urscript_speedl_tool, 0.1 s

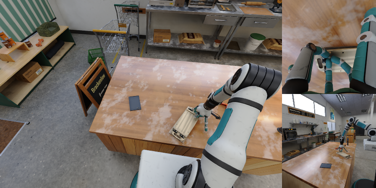R 455 874 471, -4 100 6, -99 -5 15, 9, tips 0 -12 133, 112 -37 130, 8 11 133, -7 10 133, -111 -36 131. Base. Camera 900, 0 78 62, 100 0 0

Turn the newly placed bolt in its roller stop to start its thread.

speedl(in_tool([0.000, 0.000, 0.000, 0.00, 0.00, 0.00]), a=5)
rq_move(253)
set_thumb([0.000, 0.024, 0.000])
set_index([0.000, 0.000, 0.000])
set_middle([-0.018, -0.020, 0.002])
set_ring([0.019, -0.025, 0.003])
set_little([0.000, 0.000, 0.000])
set_base([0.000, 0.000, 0.00])
